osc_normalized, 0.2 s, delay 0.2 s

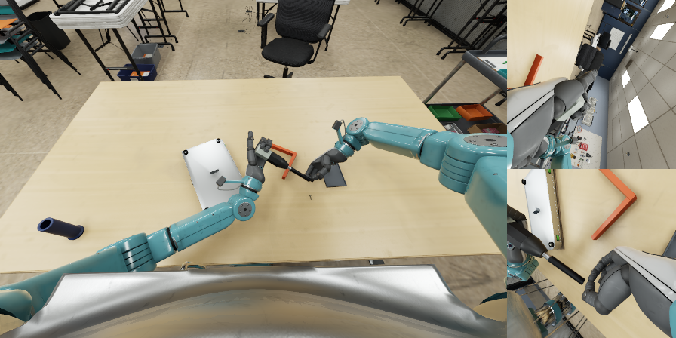R 400 -196 856, -83 55 -8, 31 34 -89, 0, tips 18 38 105, 20 54 107, 6 43 70. L 481 -59 990, 38 -47 80, -87 11 49, 0, tips 66 -94 80, 22 -43 78, 5 -40 76. Base. Head -1 58. Camera 131 -1 1367, 53 -1 -85, -2 -100 0

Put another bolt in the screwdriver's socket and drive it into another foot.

[0.003, -0.019, -0.008, 0.000, 0.000, 0.000, 0.93, 0.000, 0.000, 0.000, 0.000, 0.000, 0.000, 0.000, 0.000, 0.000, 0.000, 0.000, 0.000, 0.000, 0.000, 0.000, 1.00, 0.000, 0.000, 0.000, 0.000, 0.000, 0.000, 0.000, 0.000, 0.000, 0.000, 0.000, 0.000, 0.000, 0.000]
